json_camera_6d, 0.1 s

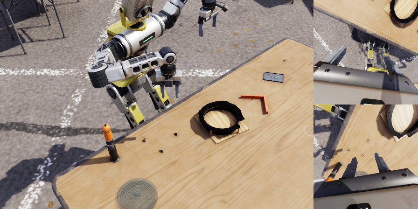R 61 -44 1389, 8 76 64, 99 -2 -10, 52. L 270 -397 1594, 7 73 68, -67 54 -51, 110. Base. Camera 1188, -8 -73 -68
{"right": {"position": [0.061, -0.044, 1.389], "rotation": [0.069, -0.646, 0.761, 0.994, -0.017, -0.105], "gripper": 0.052}, "left": {"position": [0.270, -0.397, 1.594], "rotation": [0.737, 0.424, -0.526, -0.672, 0.540, -0.507], "gripper": 0.110}, "base": [0.000, 0.000, 0.000]}

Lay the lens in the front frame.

{"right": {"position": [0.051, -0.024, 1.382], "rotation": [0.233, -0.629, 0.742, 0.969, 0.087, -0.231], "gripper": 0.052}, "left": {"position": [0.270, -0.396, 1.594], "rotation": [0.736, 0.424, -0.528, -0.673, 0.539, -0.506], "gripper": 0.110}, "base": [0.000, 0.000, 0.000]}
